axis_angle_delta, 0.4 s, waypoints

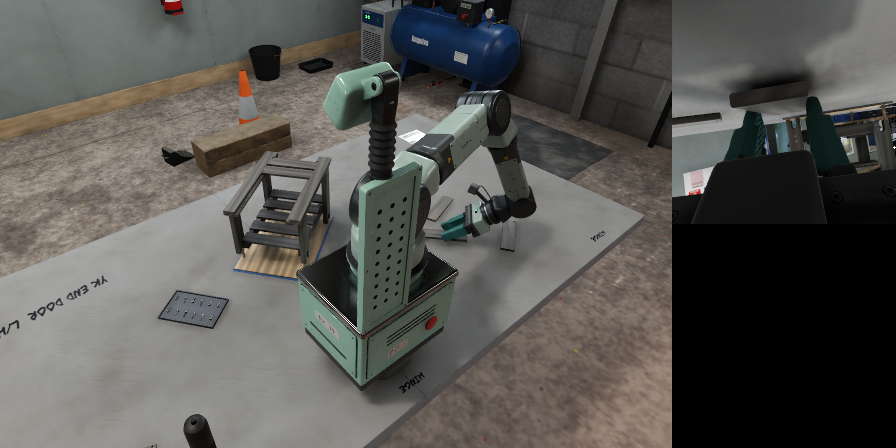R 154 -429 782, 62 52 -59, -65 76 0, 37. Camera -491 473 1644, 63 -48 -61, -62 -79 -2

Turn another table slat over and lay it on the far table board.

position: 1.0 0.8 3.7; rotation: -0.65 0.76 -0.01 17.3; gripper: 0.0
